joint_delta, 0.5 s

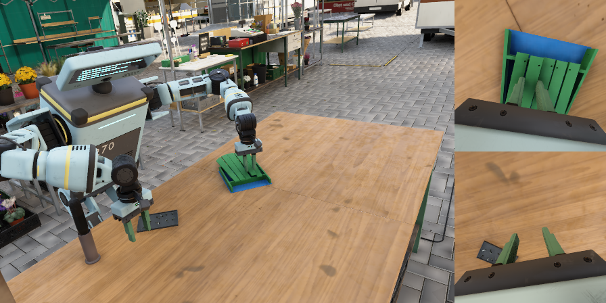R joints 137 44 -119 104 -80 72 55, 509 -239 882, 0 0 -100, 1 -100 0, 49. L joints 130 60 -122 100 -88 64 -3, 508 370 809, 4 -4 -100, -65 -76 0, 24. Torso joints 383. Base. Camera 1234 -701 1484, -56 71 -41, 81 58 -9

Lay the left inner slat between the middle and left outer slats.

L495501499501493492502515
